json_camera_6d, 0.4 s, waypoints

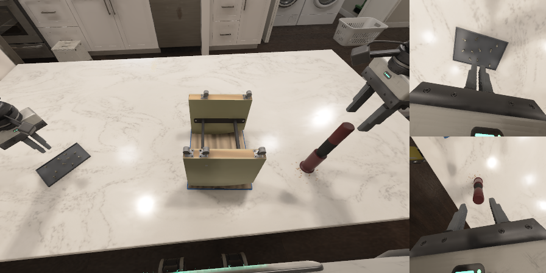R 358 -46 399, 0 60 80, 7 -79 60, 50. L -512 34 548, 0 60 80, -59 65 -49, 6. Base. Head -4 53. Camera 1309, 0 -60 -80
{"right": {"position": [0.358, -0.046, 0.399], "rotation": [-0.997, -0.057, 0.042, 0.071, -0.794, 0.603], "gripper": 0.050}, "left": {"position": [-0.512, 0.034, 0.548], "rotation": [0.809, 0.467, -0.357, -0.588, 0.647, -0.486], "gripper": 0.006}, "base": [0.000, 0.000, 0.000], "head": [-0.069, 0.923]}

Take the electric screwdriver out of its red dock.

{"right": {"position": [0.358, 0.001, 0.464], "rotation": [-0.997, -0.057, 0.042, 0.071, -0.794, 0.603], "gripper": 0.050}, "left": {"position": [-0.518, 0.092, 0.566], "rotation": [0.832, 0.441, -0.338, -0.555, 0.664, -0.500], "gripper": 0.008}, "base": [0.000, 0.000, 0.000], "head": [-0.069, 0.922]}
